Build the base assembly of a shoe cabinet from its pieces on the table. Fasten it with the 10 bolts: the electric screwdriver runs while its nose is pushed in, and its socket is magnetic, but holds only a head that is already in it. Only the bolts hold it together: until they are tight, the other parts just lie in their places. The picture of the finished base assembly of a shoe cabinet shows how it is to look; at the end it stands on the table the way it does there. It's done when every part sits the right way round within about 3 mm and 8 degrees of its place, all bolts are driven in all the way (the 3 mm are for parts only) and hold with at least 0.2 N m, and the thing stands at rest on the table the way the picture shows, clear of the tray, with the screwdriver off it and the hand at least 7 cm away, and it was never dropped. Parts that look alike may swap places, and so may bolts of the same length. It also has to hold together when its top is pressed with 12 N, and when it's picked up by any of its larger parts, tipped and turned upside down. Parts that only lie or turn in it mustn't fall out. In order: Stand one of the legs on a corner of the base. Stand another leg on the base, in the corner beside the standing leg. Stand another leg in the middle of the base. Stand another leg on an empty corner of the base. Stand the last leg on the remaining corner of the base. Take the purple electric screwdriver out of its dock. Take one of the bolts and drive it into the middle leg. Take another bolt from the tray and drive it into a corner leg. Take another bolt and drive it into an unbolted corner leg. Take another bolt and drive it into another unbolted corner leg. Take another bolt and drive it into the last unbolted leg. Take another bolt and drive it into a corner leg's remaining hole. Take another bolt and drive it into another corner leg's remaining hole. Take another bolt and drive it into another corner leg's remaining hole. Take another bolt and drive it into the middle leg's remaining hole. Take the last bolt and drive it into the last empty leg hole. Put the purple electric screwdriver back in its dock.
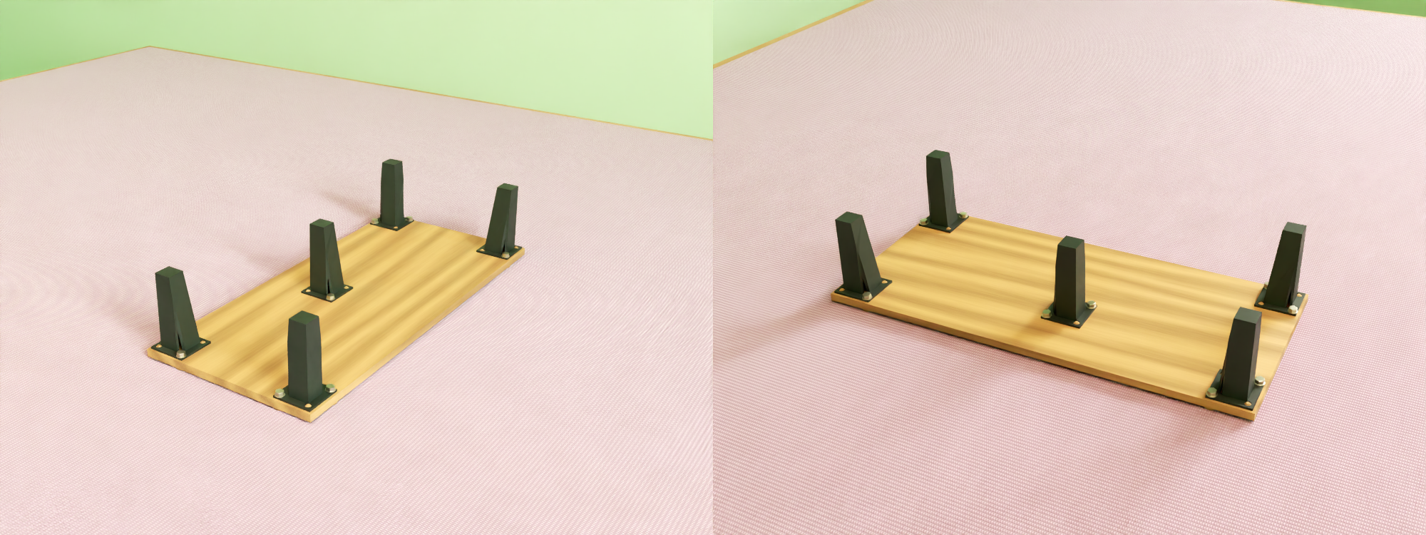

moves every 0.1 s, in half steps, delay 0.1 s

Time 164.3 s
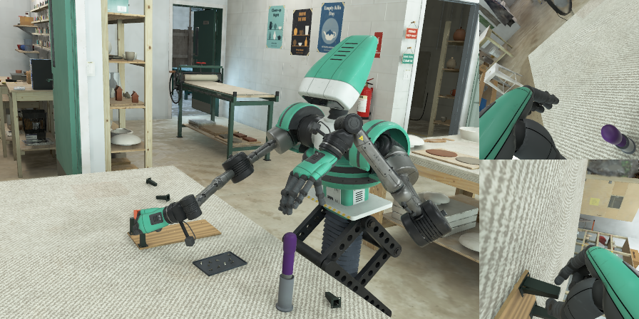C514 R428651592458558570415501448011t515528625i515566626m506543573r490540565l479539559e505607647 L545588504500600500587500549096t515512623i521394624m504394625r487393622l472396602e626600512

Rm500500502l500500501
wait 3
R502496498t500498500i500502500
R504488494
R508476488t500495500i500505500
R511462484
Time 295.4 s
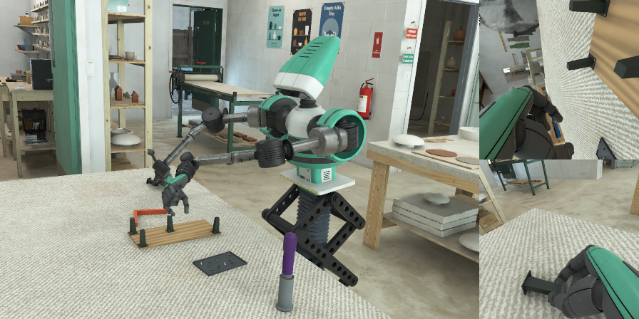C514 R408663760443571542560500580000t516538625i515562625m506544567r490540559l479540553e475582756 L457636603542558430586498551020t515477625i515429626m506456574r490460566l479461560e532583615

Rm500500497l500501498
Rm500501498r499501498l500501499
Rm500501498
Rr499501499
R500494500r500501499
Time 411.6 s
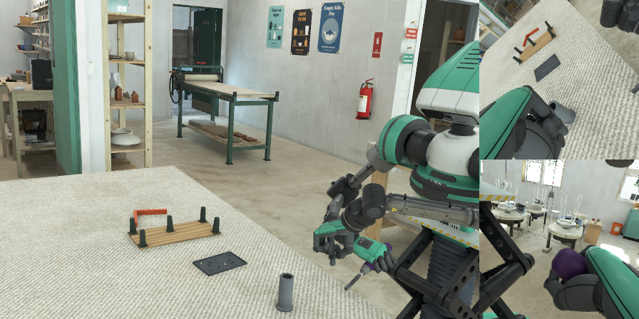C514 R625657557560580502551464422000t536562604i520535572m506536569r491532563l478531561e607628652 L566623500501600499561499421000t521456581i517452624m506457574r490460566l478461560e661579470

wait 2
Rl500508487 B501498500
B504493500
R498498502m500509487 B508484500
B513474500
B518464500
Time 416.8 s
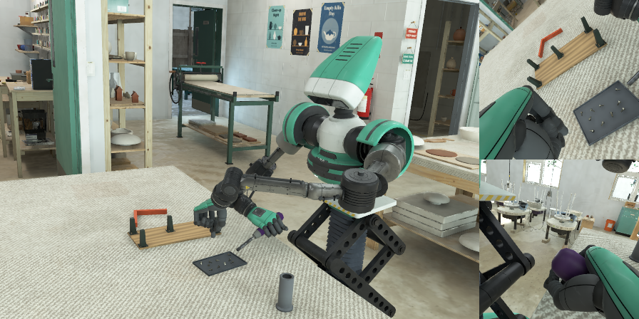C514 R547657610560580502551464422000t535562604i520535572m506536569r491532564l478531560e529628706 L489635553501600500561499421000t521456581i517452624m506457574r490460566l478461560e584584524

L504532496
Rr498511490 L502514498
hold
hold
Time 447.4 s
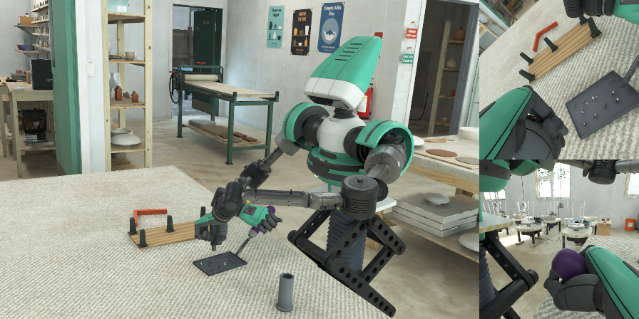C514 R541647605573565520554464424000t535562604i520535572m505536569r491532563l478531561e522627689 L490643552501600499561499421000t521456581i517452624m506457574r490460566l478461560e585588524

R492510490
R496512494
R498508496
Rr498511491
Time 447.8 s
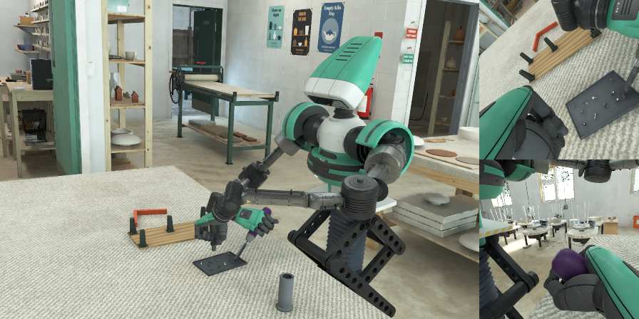C514 R539648603574562524555464425000t535562604i520535572m505536569r491532563l478531561e521627683 L490643552501600499561499421000t521456581i517452624m506457574r490460566l478461560e585588524

hold
hold
hold
Rr499511490
Ri502510483
Rm501509487
hold
hold
hold
Rr500511490
hold
Rl499508488
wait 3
Rl500509488
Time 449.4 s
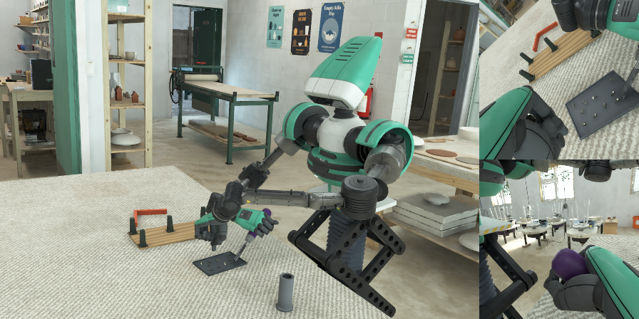C514 R539648603574563524555464425000t536562604i520535572m505536569r490532564l478531560e521627683 L490643552501600499561499421000t521456581i517452624m506457574r490460566l478461560e585588524

hold
hold
Ri501510483r499511491
Rl500509487
hold
hold
Rl501509487
hold
hold
hold
Rr498511490
hold
hold
hold
hold
hold
Rr499511490
Ri502510483l500509488
hold
hold
hold
hold
Rr500511491
hold
hold
hold
hold
hold
Rr499511490
hold
Ri501510483
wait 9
Rr498511490
hold
hold
hold
hold
Ri502510483
hold
Rr499511491
hold
hold
R500498500
R500496498500502498500r500511490
R500494496
R498492496
R498492498
R496494498
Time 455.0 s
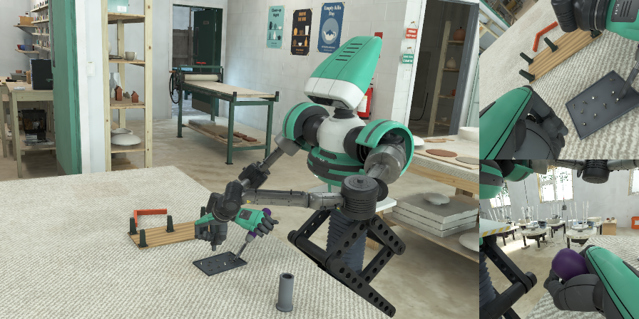C514 R539647602575562523554463424000t536562604i520535572m506536569r491532563l478531560e521627683 L490643552501600499561499421000t521456581i517452624m506457574r490460566l478461560e585588524

R496498496
R496500494
R496500494
R496500496i501510483
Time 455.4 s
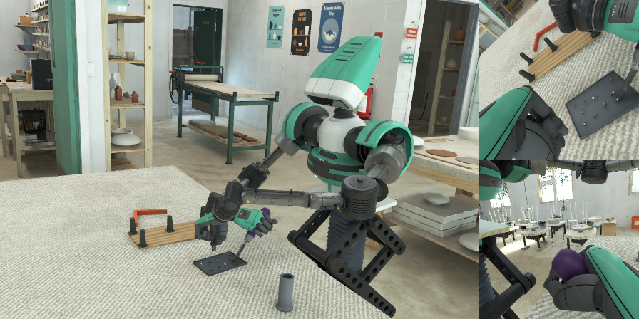C514 R538647601575562523554463424000t536562604i520535572m506536569r491532563l478531560e521626682 L490643552501600499561499421000t521456581i517452624m506457574r490460566l478461560e585588524

R498502496r499511490
R498504496
R496504496l499508488
R494504496
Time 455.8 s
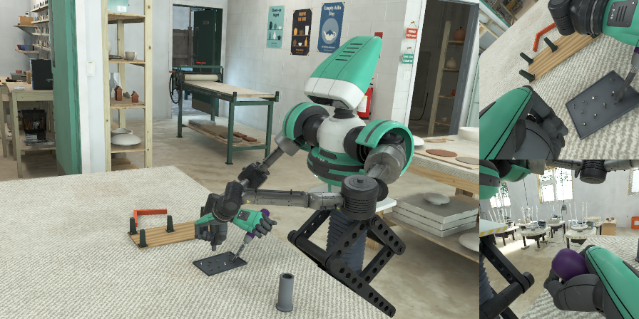C514 R537648600575562523554463424000t535562604i519535572m505536569r491532563l478531560e521626681 L490643552501600499561499421000t521456581i517452624m506457574r490460566l478461560e585588524

R490504490
R485502482
R481502479l500509488
R479502477r498511491 L500500500
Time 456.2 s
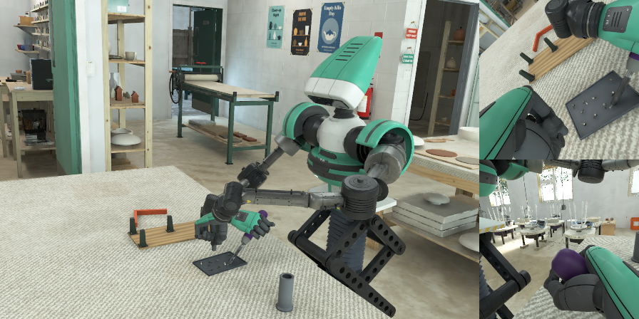C514 R535649598574563523554463425000t535562604i519535572m505536569r491532563l478531560e520625677 L490643552501600499561499421000t521456581i517452624m506457574r490460566l478461560e585588524

R479500477
R479500477
R481500477l501509488
R483500479
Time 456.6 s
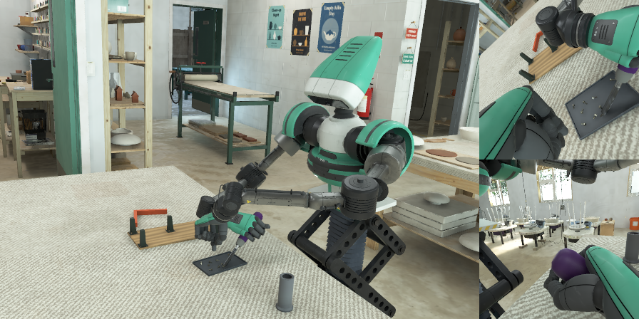C514 R531649593574563522554463425000t535562604i519535572m505536569r490532563l478531560e519623672 L490643552501600499561499421000t521456581i517452624m506457574r490460566l478461560e585588524

R483500481i502510483
R481500481r499511490l501508488e487478470
R481500481
R481500479e489474468
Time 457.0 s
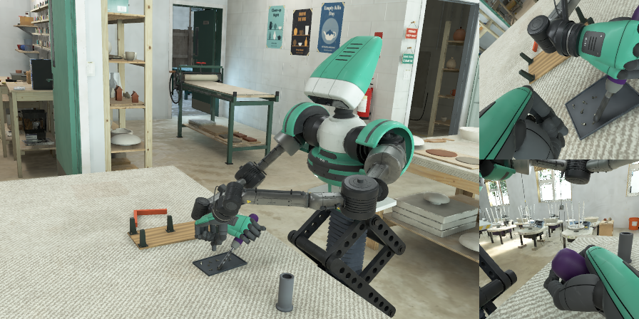C514 R526649588574563523555463425000t535562604i520535572m505536569r490532563l478531560e516619664 L490643552501600499561499421000t521456581i517452624m506457574r490460566l478461560e585588524

R483500479
R481500479m500509487
R489506484500500502500r500512491
R498514496496500506500
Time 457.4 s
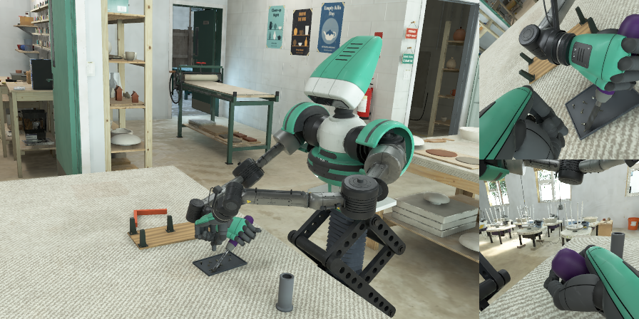C514 R523649585574563522554463425000t535562604i520535572m505536569r490532563l478531560e515615659 L490643552501600499561499421000t521456581i517452624m506457574r490460566l478461560e585588524

R502518504492500506500
R502520506490500506500
R502518504492500506500r499511490
R502516502494500506500
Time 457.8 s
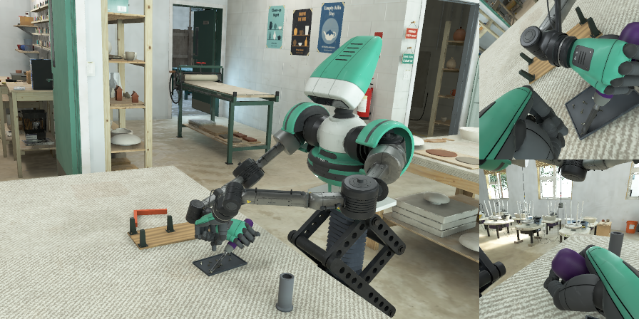C514 R522652584570569518557462427000t535562604i520535572m505536569r491532564l478531560e516616660 L490643552501600499561499421000t521456581i517452624m506457574r490460566l478461560e585588524

R500510500
R500504498l500508488
R500500498
R498500496
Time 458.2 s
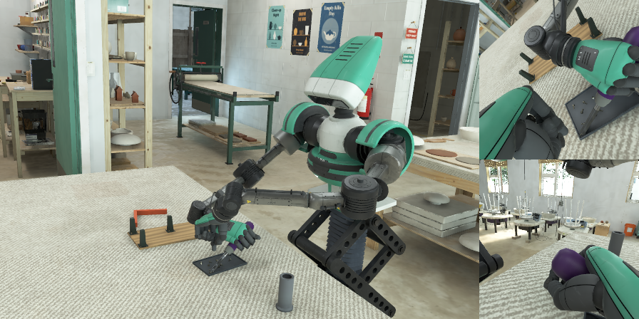C514 R523655584567572516558461428000t535562604i520535572m505536569r491532563l478531560e516617661 L490643552500600499561499421000t521456581i517452624m506457574r490460566l478461560e585588524

hold
hold
Ri501510483
Rr498511490
hold
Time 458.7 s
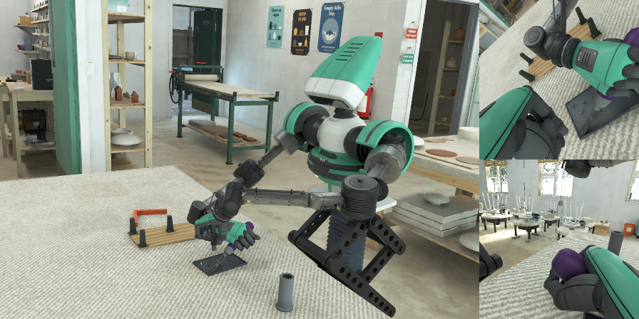C514 R522655584567572516558461428000t535562604i520535572m505536569r491532563l478531560e516617661 L490643552500600499561499421000t521456581i517452624m506457574r490460566l478461560e585588524

hold
Rm501509487
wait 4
Rr499512491l501509488
hold
Ri502510483
R498500502504496502500
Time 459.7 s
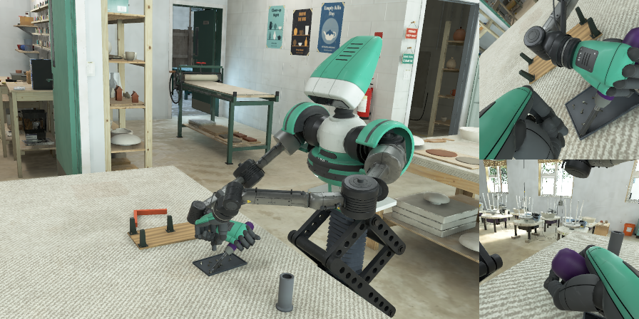C514 R522655584567572516558461428000t535562604i519535572m505536569r491532564l478531560e516617661 L490643552500600499561499421000t521456581i517452624m506457574r490460566l478461560e585588524

R494502508510490512500r499511490
R492504512515486518500
hold
R502498502502498500500
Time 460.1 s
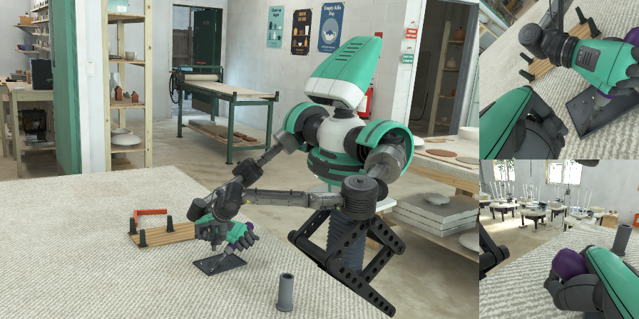C514 R521656586559577525566472430000t536562604i520535572m505536569r491532563l478531560e515615660 L490643552501600499561499421000t521456581i517452624m506457574r490460566l478461560e585588524

R506496496492508486500
R508494490483516479500
R508494488479520475500
R508494490481518477500
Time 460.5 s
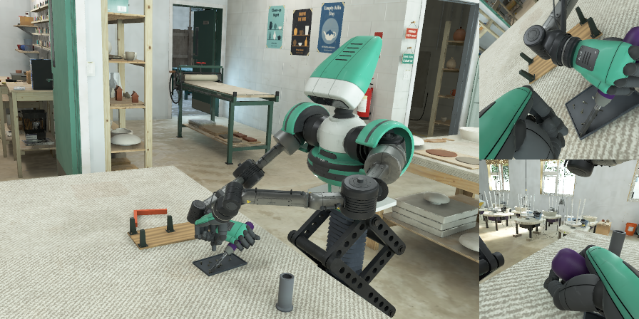C514 R522655584568572514557460429000t536562604i520535572m505536569r491532563l478531560e516617661 L490643552501600499561499421000t521456581i517452624m506457574r490460566l478461560e585588524

R504496494490510486500l500508488
R500500500500500498500
R498504506512490512500e486482490
R498506510517486517500r500512491
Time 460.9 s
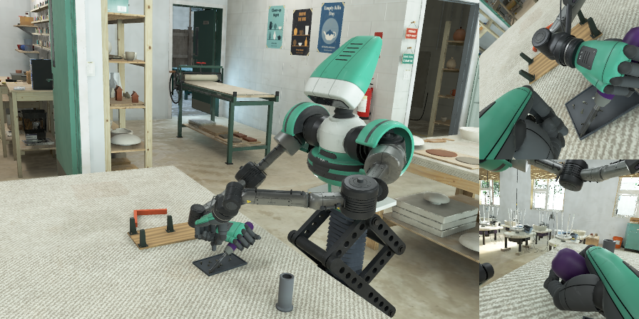C514 R523654583573568506551452429000t535562604i520535572m505536569r491532563l478531560e518620663 L490643552501600499561499421000t521456581i517452624m506457574r490460566l478461560e585588524

R502502510512490512500
R511500516504498506500
R521500527494500506500
R527500535488500508500i501510483
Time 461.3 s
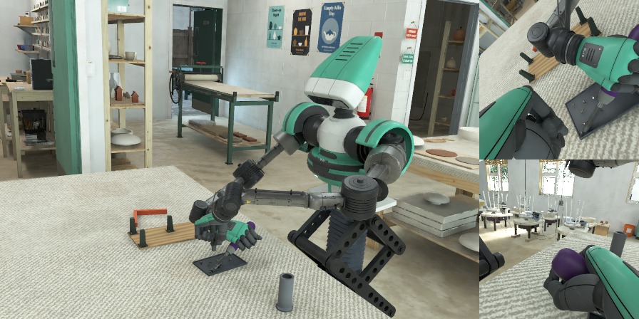C514 R524656586566574514559461429000t535562604i520535572m506536569r491532564l478531560e516618664 L490643552501600500561499421000t521456581i517452624m506457574r490460566l478461560e585588524

R529498533488500510500r499511490
R523498525490500508500
hold
hold
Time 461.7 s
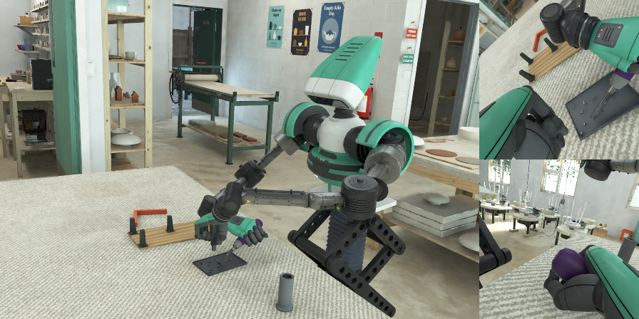C514 R529656592561579509561460432000t535562604i519535572m506536569r491532563l478531560e517623676 L490643552501600499561499421000t521456581i517452624m506457574r490460566l478461560e585588524

hold
Rr498511490
hold
Rl501509488
hold
Ri502510483
hold
Rr499512491
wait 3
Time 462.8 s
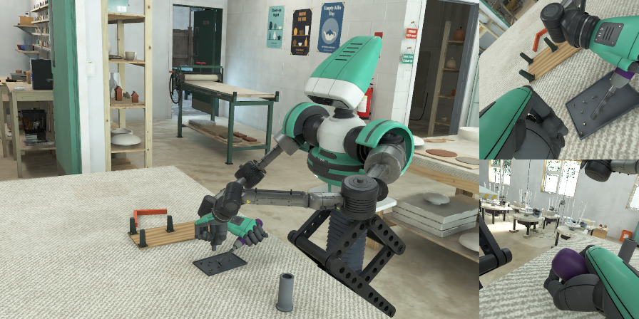C514 R529656592562578509561459432000t535562604i519535572m506536569r491532563l478531560e517623676 L490643552501600499561499421000t521456581i517452624m506457574r490460566l478461560e585588524

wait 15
Rl500508489
Rr500511490
hold
hold
Ri501510483
Rr499511490
hold
hold
Rl500508488
hold
hold
hold
hold
Ri502510483r498511490
Rl501509488
hold
hold
hold
hold
Rr499512491
hold
hold
hold
hold
Rm500508487
hold
hold
hold
hold
hold
Rl500508488
hold
hold
hold
hold
hold
hold
Rr500511490
hold
Rm501509487
Ri501510483
hold
Rr499511490l501509488
hold
hold
hold
hold
hold
hold
Ri502510483r498511491
hold
hold
hold
hold
hold
hold
hold
hold
Rl500508488
Rr499511491
hold
R504494504
R508490510
R521492521500504502500
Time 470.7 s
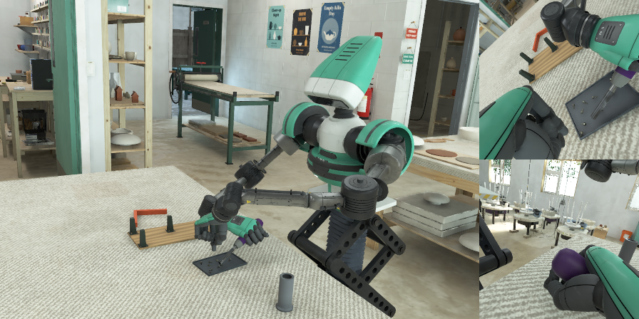C514 R530655592562578509561459432000t535562604i520535572m505536568r491532563l478531560e518623677 L490643552501600500561499421000t521456581i517452624m506457574r490460566l478461560e585588524

R535496535500508504500
R550500546502510504500e515510578
R556502552502512502500r500511490
R556504554502512502500
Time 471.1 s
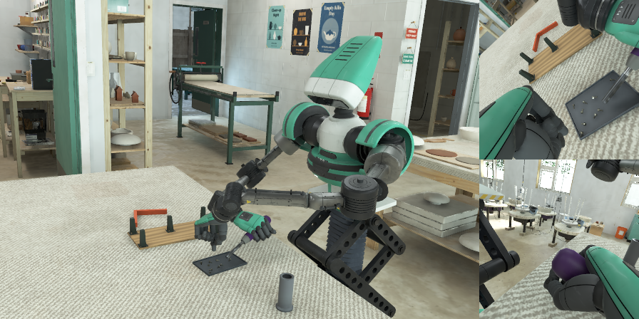C514 R539655601561579506557462427000t535562604i520535572m505536568r491532563l478531560e521625692 L490643552501600500561499421000t521456581i517452624m506457574r490460566l478461560e585588524

R550506550502512502500
R539506539502508502500
R527504525500506502500
R512500514
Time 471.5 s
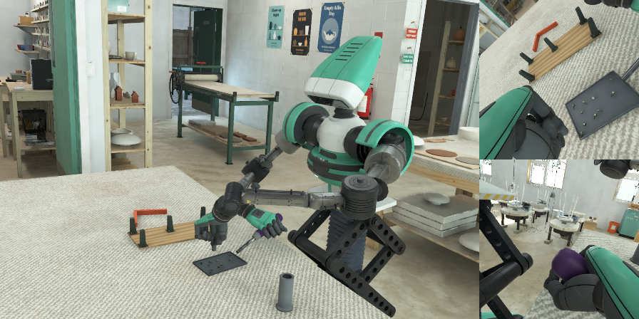C514 R547657609560580503553463423000t535562604i520535572m506536568r491532563l478531560e525625703 L490643552501600500561499421000t521456581i517452624m506457574r490460566l478461560e585588524

Rl501509488
R500498500r499512491
hold
Ri501510483
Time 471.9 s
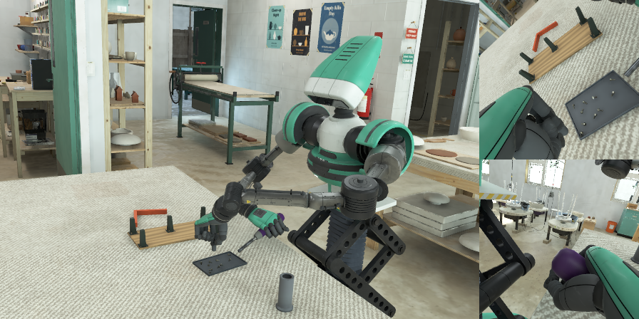C514 R548657609560580502552463423000t535562604i519535572m505536569r491532564l478531560e526625705 L490643552501600499561499421000t521456581i517452624m506457574r490460566l478461560e585588524

Rm500509488
hold
Rr498511491
hold
hold
hold
hold
Ri502510483r499511490
hold
hold
Rm501509487
hold
hold
hold
hold
hold
hold
hold
Rl500508489
Rr499512491
hold
hold
hold
hold
hold
hold
hold
hold
hold
hold
hold
hold
hold
hold
hold
hold
hold
Rl501509488
hold
Rr499511490
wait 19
Rl500508489
Rr499512491
hold
hold
hold
hold
hold
hold
hold
hold
hold
hold
hold
hold
Rl501508488
hold
hold
Rr499511490
hold
hold
hold
hold
Ri501510483 L502504506
L507512516
L511522534e506502496
